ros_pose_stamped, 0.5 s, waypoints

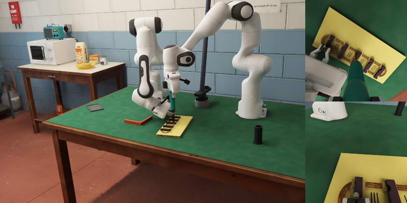R 324 -52 40, -27 85 -44, 95 31 0, 2. L 411 3 200, 0 0 -100, 71 70 0, 34. Camera 1935 900 729, -79 -54 -30, -54 84 -7
right_pose: {position: {x: 0.3240, y: -0.0525, z: 0.0396}, orientation: {x: -0.499, y: -0.686, z: -0.313, w: 0.426}}
right_gripper: {position: 0.0018}
left_pose: {position: {x: 0.4114, y: 0.0031, z: 0.2003}, orientation: {x: 0.387, y: 0.922, z: -0.002, w: 0.001}}
left_gripper: {position: 0.0340}

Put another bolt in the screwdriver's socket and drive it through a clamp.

right_pose: {position: {x: 0.3239, y: -0.0518, z: 0.0377}, orientation: {x: -0.500, y: -0.686, z: -0.312, w: 0.426}}
right_gripper: {position: 0.0002}
left_pose: {position: {x: 0.4116, y: 0.0041, z: 0.2063}, orientation: {x: 0.387, y: 0.922, z: -0.002, w: 0.003}}
left_gripper: {position: 0.0011}
